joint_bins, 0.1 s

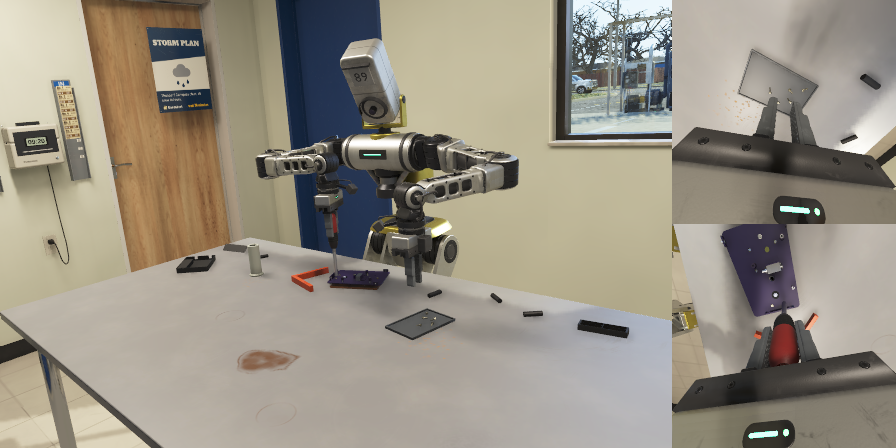R joints 88 10 -87 101 89 -93 -23, 360 36 169, 0 1 -100, 91 41 0, 30. L joints 74 68 -78 90 84 -87 -63, 449 402 112, 0 0 -100, -100 -9 0, 20. Torso joints 377. Base. Camera 1415 1137 549, -68 -70 -23, -70 71 -9

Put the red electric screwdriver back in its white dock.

130 131 131 129 131 125 130 47 128 128 128 128 128 128 128 46 128 128 128 128
